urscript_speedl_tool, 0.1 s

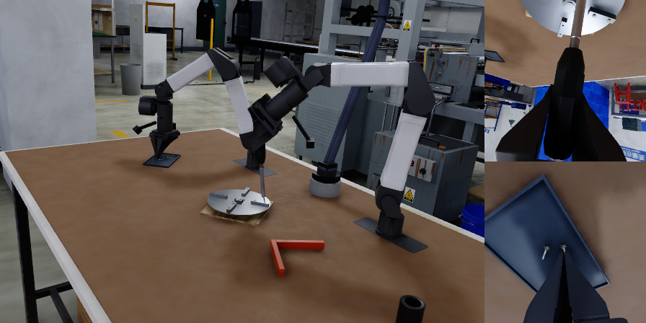R -285 516 1575, 0 100 0, -87 0 50, 1. L 62 334 1161, -69 71 14, -22 -2 -98, 29. Camera 531, 2 31 95, 100 -6 0

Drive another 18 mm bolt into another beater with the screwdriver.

speedl(in_tool([0.000, 0.000, 0.000, 0.00, 0.00, 0.00]), a=5) # right
rq_move(255) # right
speedl(in_tool([0.000, 0.000, 0.000, 0.00, 0.00, 0.00]), a=5) # left
rq_move(194) # left
